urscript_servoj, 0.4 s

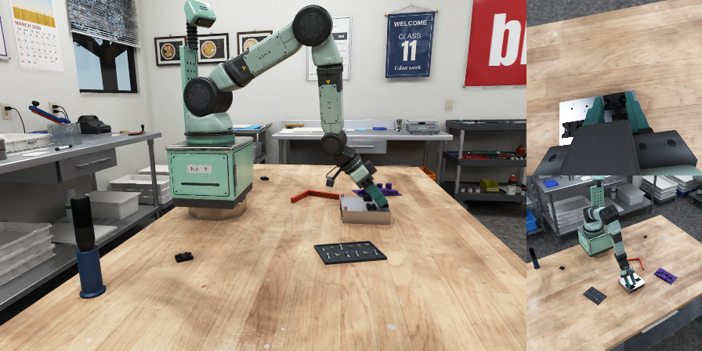R joints 8 56 12 121 8 -36 -16, 521 -10 68, 64 3 -77, 5 -100 0, 37. Camera 391 -1065 372, -21 95 -22, 98 21 -2
servoj([0.1480, 0.9720, 0.2093, 2.1189, 0.1435, -0.6354, -0.2836])
rq_move(153)

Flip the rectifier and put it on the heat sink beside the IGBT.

servoj([0.1614, 0.9918, 0.2265, 2.1135, 0.1542, -0.6491, -0.3077])
rq_move(180)
